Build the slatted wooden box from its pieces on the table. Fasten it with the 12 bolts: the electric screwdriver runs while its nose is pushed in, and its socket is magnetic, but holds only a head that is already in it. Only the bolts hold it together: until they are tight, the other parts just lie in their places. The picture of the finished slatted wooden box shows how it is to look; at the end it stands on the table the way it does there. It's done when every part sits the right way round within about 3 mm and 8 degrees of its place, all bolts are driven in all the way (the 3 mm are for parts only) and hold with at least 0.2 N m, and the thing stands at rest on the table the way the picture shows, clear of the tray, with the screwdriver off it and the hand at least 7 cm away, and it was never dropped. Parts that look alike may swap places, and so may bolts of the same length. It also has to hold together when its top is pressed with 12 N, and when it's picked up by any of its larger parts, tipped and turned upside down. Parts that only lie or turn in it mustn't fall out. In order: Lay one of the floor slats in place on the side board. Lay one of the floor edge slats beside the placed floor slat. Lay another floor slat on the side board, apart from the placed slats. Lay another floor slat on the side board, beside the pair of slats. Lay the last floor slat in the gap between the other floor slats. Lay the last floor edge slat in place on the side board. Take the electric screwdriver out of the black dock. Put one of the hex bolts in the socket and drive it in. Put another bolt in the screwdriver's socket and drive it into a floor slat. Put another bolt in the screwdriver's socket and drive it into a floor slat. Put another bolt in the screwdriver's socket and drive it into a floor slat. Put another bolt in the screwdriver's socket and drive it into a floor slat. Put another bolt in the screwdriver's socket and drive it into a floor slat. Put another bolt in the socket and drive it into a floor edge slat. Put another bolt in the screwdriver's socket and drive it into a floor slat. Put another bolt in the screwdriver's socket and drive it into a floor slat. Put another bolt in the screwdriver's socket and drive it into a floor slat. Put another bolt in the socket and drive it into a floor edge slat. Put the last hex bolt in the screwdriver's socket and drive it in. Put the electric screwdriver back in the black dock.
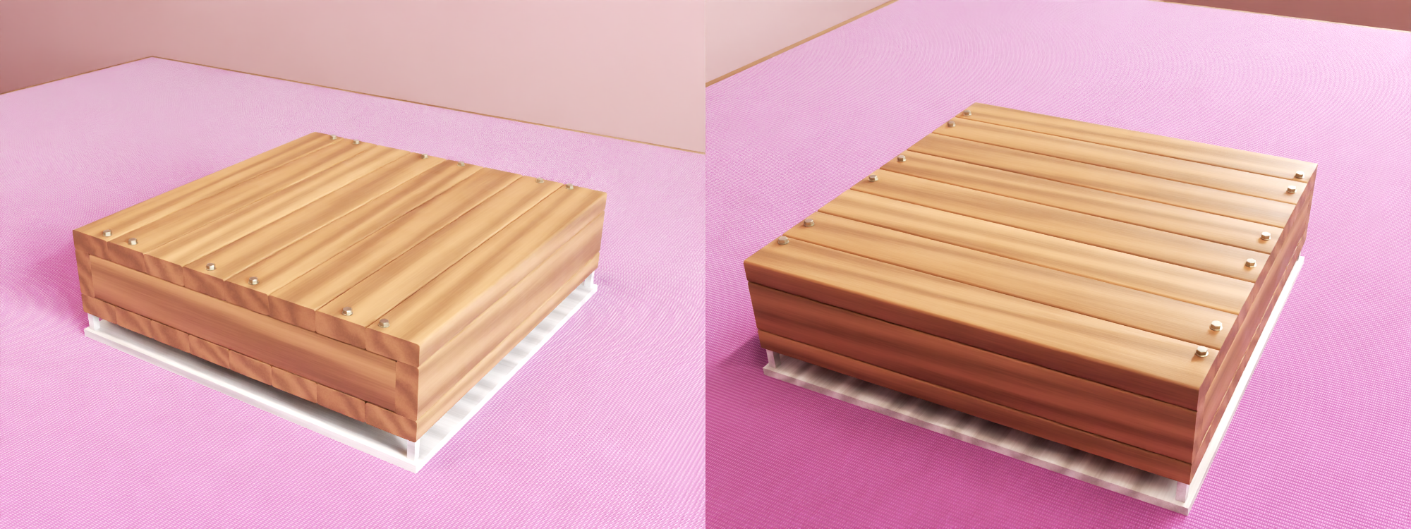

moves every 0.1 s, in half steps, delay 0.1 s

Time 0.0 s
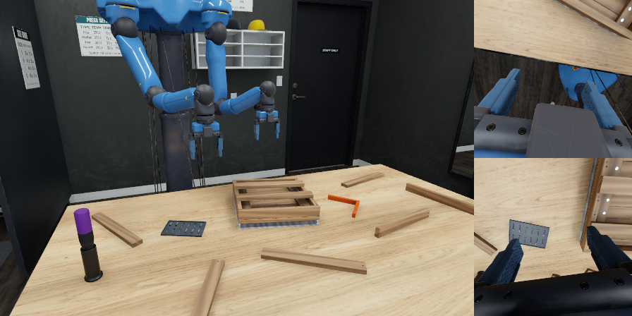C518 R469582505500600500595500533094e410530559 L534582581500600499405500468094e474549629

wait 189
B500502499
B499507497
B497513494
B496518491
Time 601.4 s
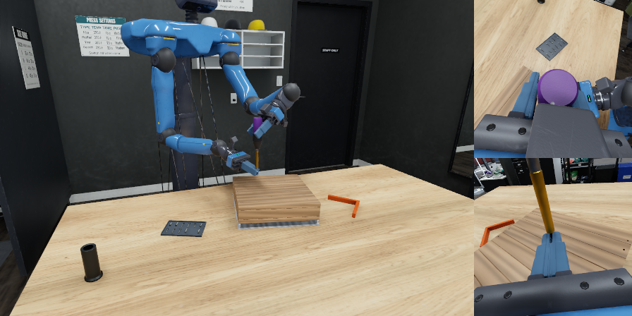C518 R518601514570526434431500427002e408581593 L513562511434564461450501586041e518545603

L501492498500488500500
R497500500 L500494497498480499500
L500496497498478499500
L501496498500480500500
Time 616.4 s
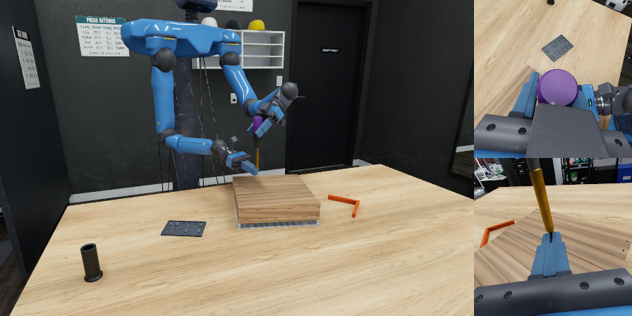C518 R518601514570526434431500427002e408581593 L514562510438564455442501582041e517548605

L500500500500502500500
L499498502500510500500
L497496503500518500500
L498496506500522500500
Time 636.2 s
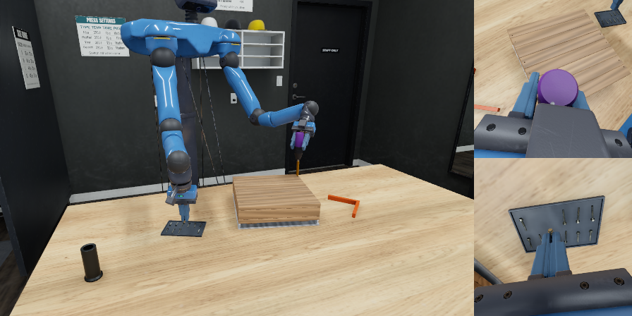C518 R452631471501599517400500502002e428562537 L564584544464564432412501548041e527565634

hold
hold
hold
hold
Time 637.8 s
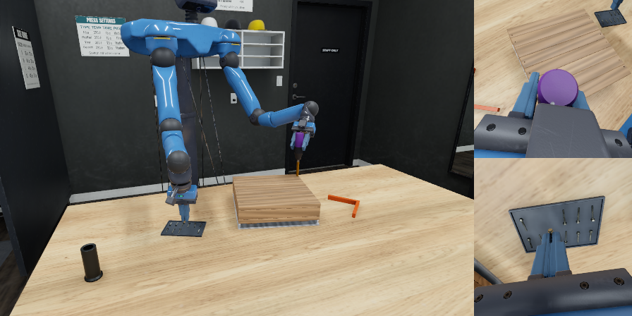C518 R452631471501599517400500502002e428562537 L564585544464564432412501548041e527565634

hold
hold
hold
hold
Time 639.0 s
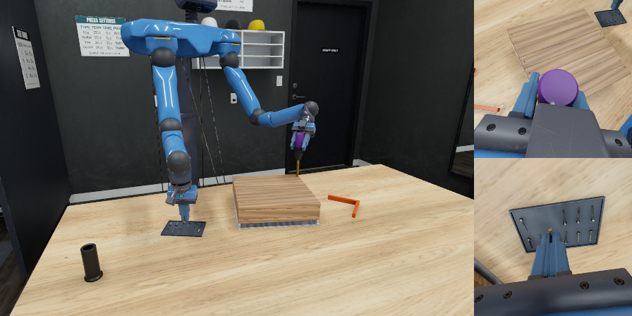C518 R452631471501599517400500502002e428562537 L564585544464564432412501548041e527565634

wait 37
R502498501
R509496505494500501500
R521494512487498500500 L499506502
R537488522477498500500
R552482531468498498500 L500508500
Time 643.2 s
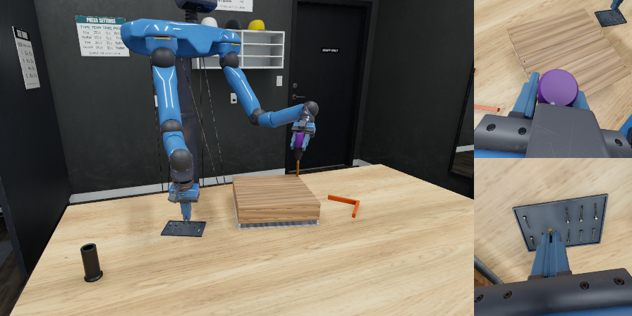C518 R455630473500599510400500502002e429567545 L564585544464564432412501548041e526565634

R564478541460496496500 L500508500
R573474546454496496500 L500508500
R578472547451496497500
R581470547451496497500 L500510500
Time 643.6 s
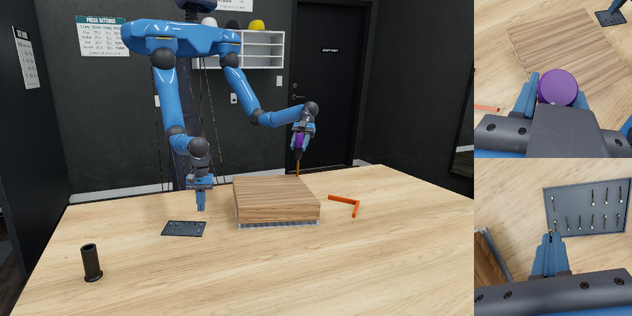C518 R469624482502598479400502499002e428577566 L564585544464564432412501548041e527565634

R581470549451496497500
R580468551451496497500
R579466548451496497500
R578464547451496497500
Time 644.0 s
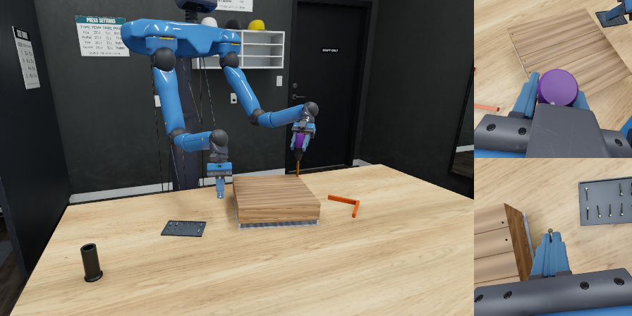C518 R487617493505583445400502495002e425580580 L564585544464564432412501548041e526565634

R575466547451496497500
R575466547451496497500
R576468546451496497500
R575470544454496496500
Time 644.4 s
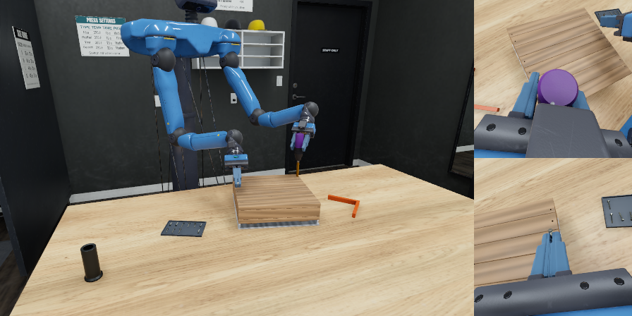C518 R505608505509553415400502491002e426580585 L564585544464564432412501548041e526565634

R566472543458496497500
R554474538466496498500
R537480527477496500500
R522486515486498499500
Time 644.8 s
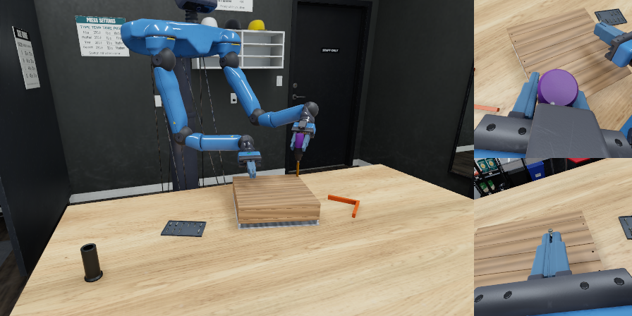C518 R517602514512529405401500488002e432579586 L564585544464564432412501548041e526565634

R509494505
hold
hold
hold
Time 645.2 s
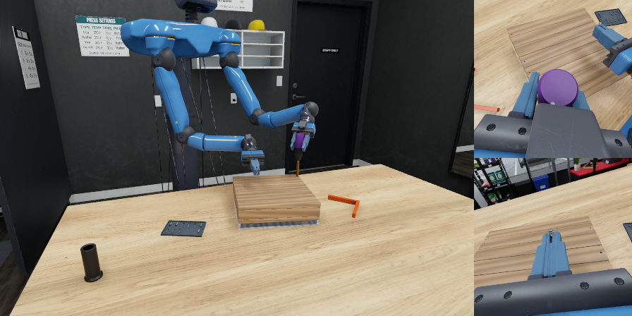C518 R518602514512526404401501488002e433579586 L564585544464564432412501548041e526565634

hold
hold
hold
hold
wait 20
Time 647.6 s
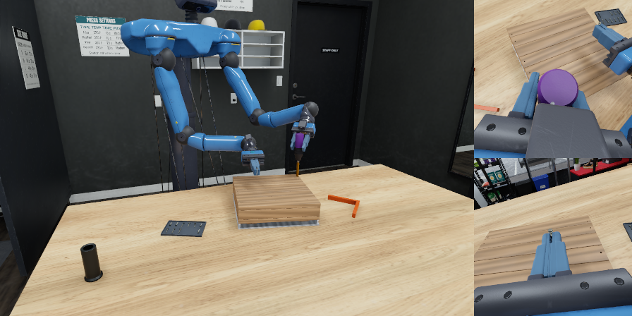C518 R518602514512526404401501488002e433579586 L564585544464564432412501548041e527565634

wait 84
L500506500
L500502500
L498494499
L496484499
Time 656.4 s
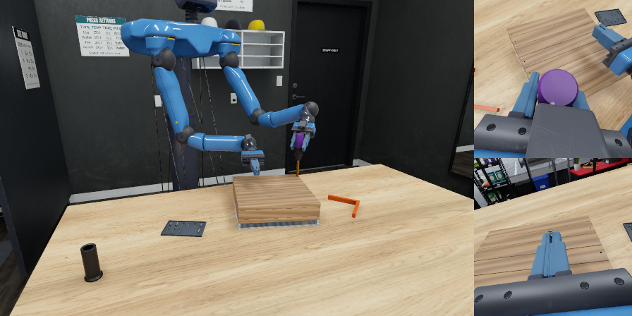C518 R518602514512526404401500488002e433579586 L564585544464564432412501548041e527565634

L485472493500504500500
L470460483500506500500
L450458470500508500500
L434458457500512500500
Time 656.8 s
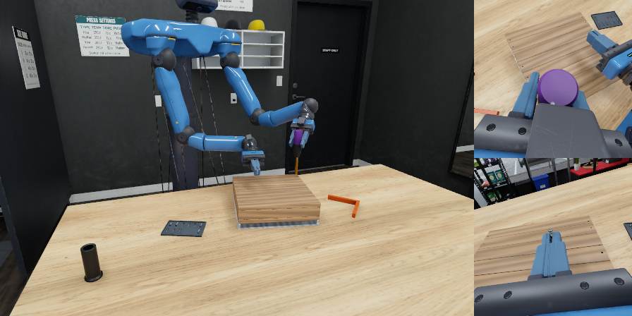C518 R519602514512527404401500488002e433579586 L559579541462564434414501551041e526564631

L425458450500514500500
L420458446500516500500
L420456443500516500500
L417456444500516500500
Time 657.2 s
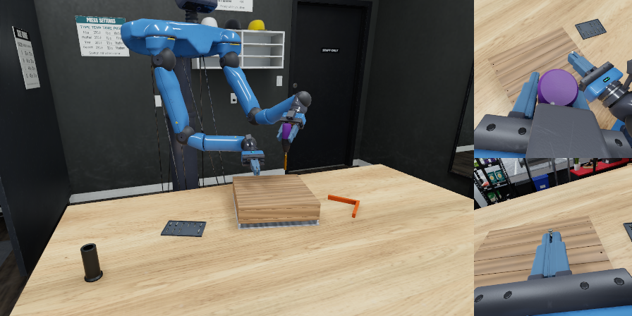C518 R518602514512527404401500488002e433579586 L543570529455564438420501560041e522560622

L415458442500516500500
L415460442500516500500
L423464449499514502500
L434470457497512500500
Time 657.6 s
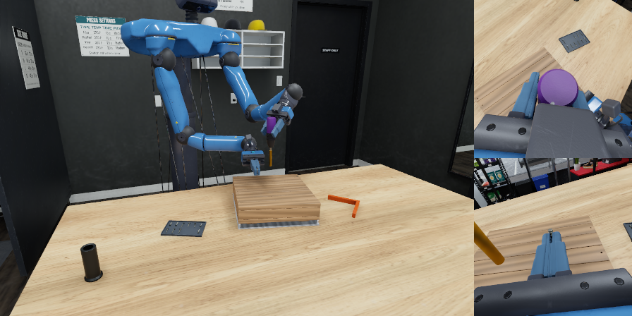C518 R518602514512527404401500488002e433579586 L522561515447564445429501570041e518554612

L450482470498508499500
L467494481500506500500
L482502491
L494504498
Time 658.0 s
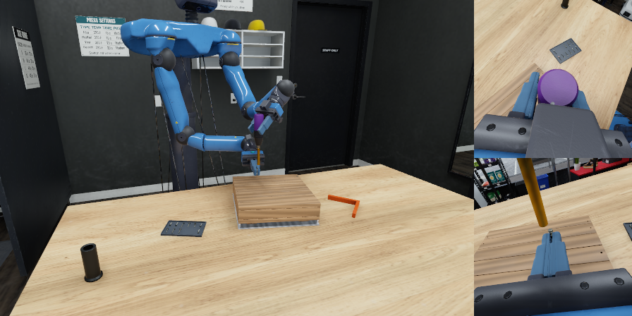C518 R518602514512527404401500488002e433579586 L514559510444564448432501574041e515552608

hold
hold
R499498502
hold
hold
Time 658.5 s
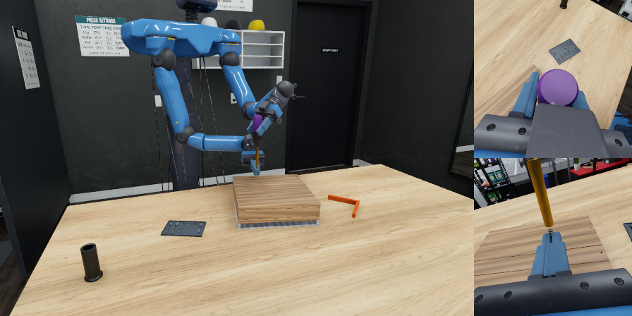C518 R518602514512527404401500488002e433579586 L514560510444564448432501573041e515552608

hold
hold
hold
hold
L499498502
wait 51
L502500501
L502504501
L500506500
L500506500
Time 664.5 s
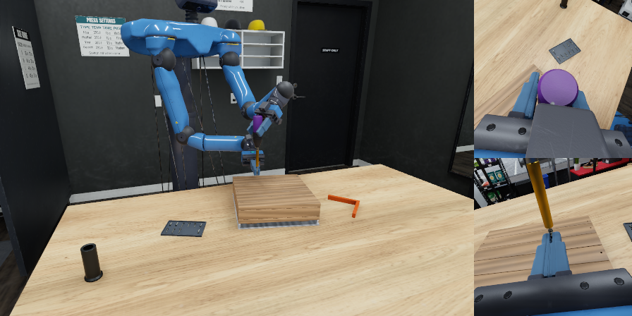C518 R518602514512527404401500488002e433579586 L514561510444564448432501574041e515552608

L500504500
L500502500
L500500500500490500500
L501498498498480499500
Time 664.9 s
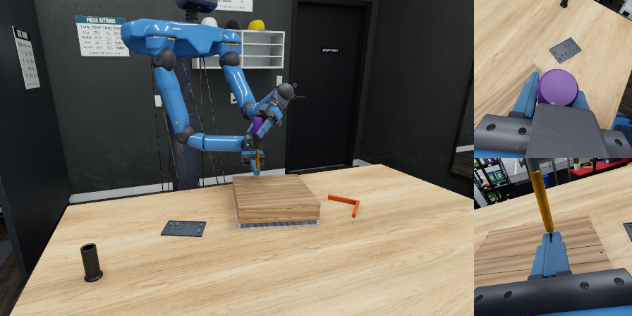C518 R518602514512527404401500488002e433579586 L514562510445564447431501573041e515553609

L503498500498474499500
L504498498500474500500
L504498498500482500500
hold
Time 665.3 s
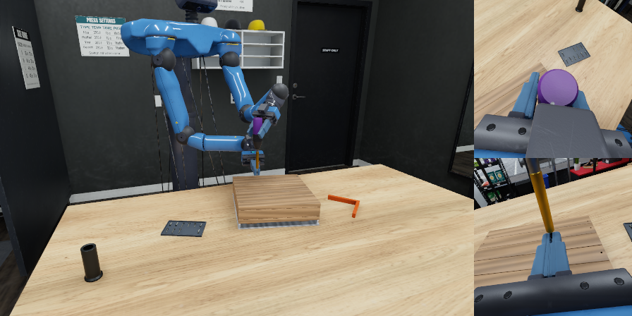C518 R518602514512527404401500488002e433579586 L515563509455564438419501559041e512557612

hold
hold
L499496502
hold
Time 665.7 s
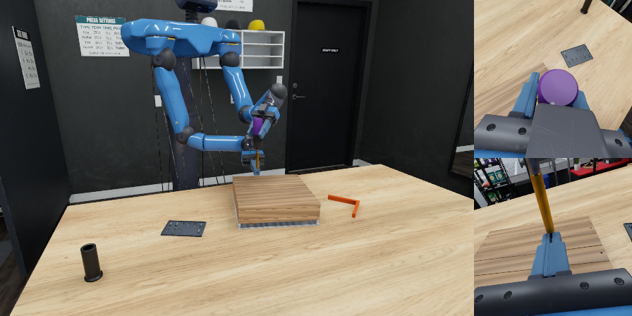C518 R518602514512526404401500488002e433579586 L515563509456564437419501558041e511558612

L499496502
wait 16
R500500500500500500515
R500500500500500500510
hold
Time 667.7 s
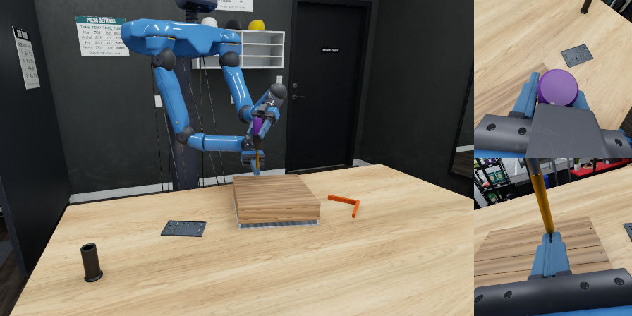C518 R518602514512526404401500488002e433579586 L515563509456564437419501558041e511558612

hold
R499500502
hold
R499498504 L499496502
R498500512 L499490502
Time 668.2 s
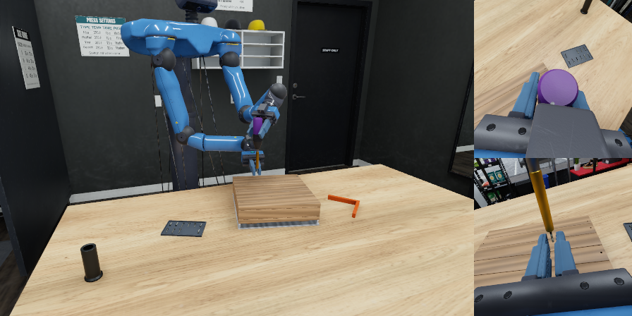C518 R518602514512526404401500488012e433579587 L515562509456564437419501558041e511557612

R492500517502500501500 L506482505
R481500518507500501500 L518480509
R463502508517502501500 L535486520
R444506493529504503500 L555498534500502500500
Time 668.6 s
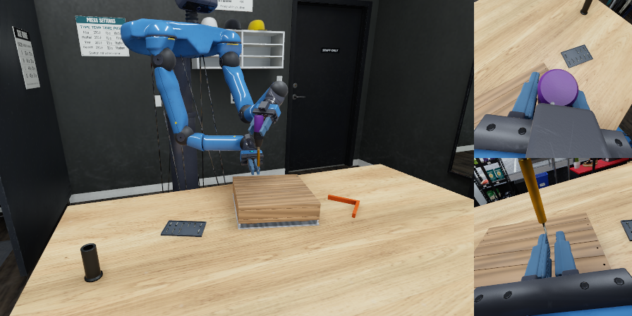C518 R515602517512531406401500488012e429580588 L518559510456564437419501558041e514557612

R429510476539504503500 L571512542500504500500
R420514462546506501500 L581522549500504500500
R414518454550506502500 L585526553
R410520456550506502500 L587528552500504500500
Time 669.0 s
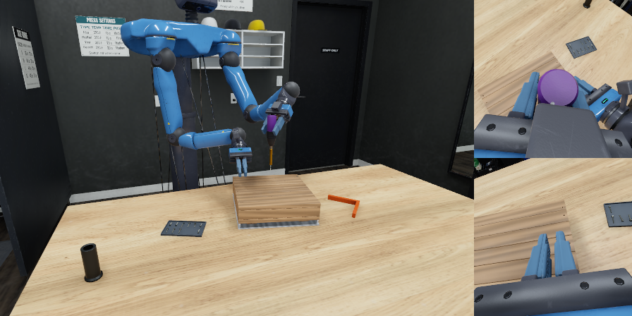C518 R499605511508558419400503492012e420581587 L534563520455564438420502560041e521558618

R408522455550506502500 L587530552
R410524453550506502500 L585528553500504500500
R410528453548506500500 L580528551
R411536454547504502500 L570528544500502500500
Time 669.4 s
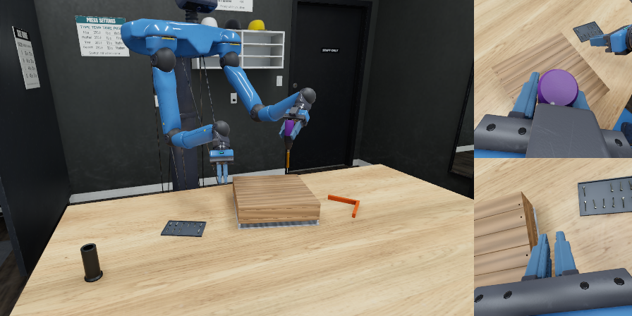C518 R476611499505587451400504498012e419581583 L555571533453564439422502562041e530556623

R414542457549504503500 L551528533
R414542460549506503500 L531526519
R416544461546506504500 L515520510500500500500
R419546460544506502500 L505510504
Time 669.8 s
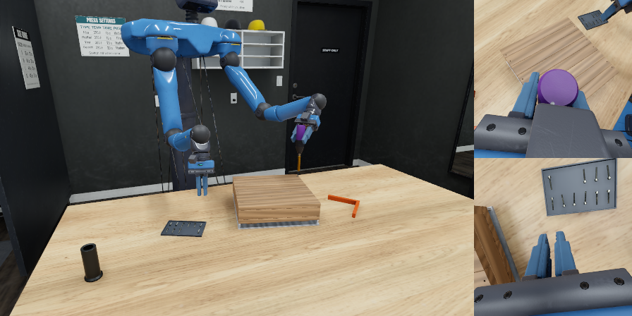C518 R460620491503598481400503502012e422578570 L563576537452564439422501563041e534555626

R426548464542504503500 L502504501
R435550469534504502500
R449546477527504501500 L499498502
R466540485517502501500
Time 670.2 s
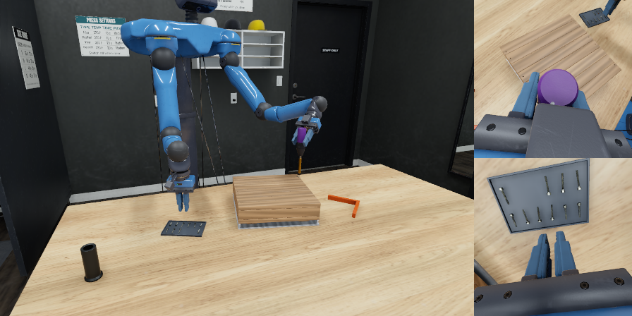C518 R445631484502599511400501506012e422573553 L564578537452564439422501563041e534555626

R482530493509500502500
R493520499
R499512502
hold
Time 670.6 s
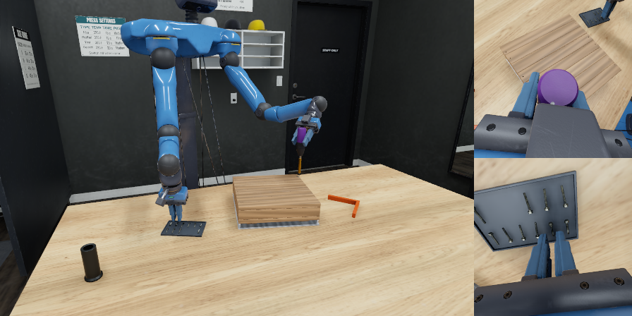C518 R441637482501598518400500506012e422571549 L564578537452564439422501563041e534555626

hold
hold
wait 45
R499500502
R497504500 L500502503
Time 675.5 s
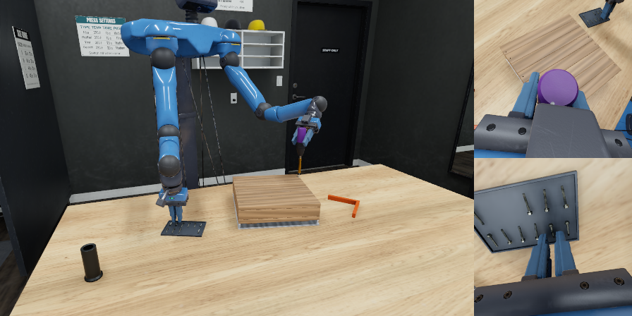C518 R441638483501598517400500506012e422571550 L564578537452564439422501563041e534555626

R497508500 L500504503
R499510502500502500500 L499504502
R499510502 L499502502
R499510502 L500504500
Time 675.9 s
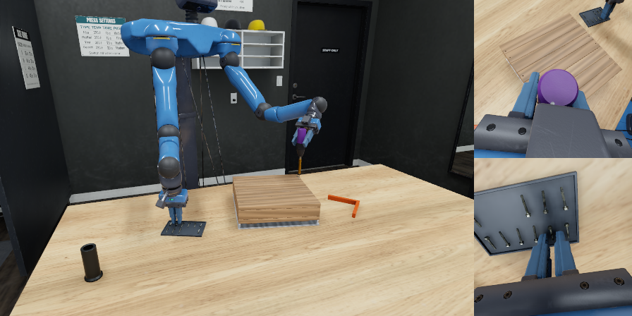C518 R441640483501598517400500507012e422571550 L564579538452564439422501563041e534556626

hold
R500502500
hold
L499498502
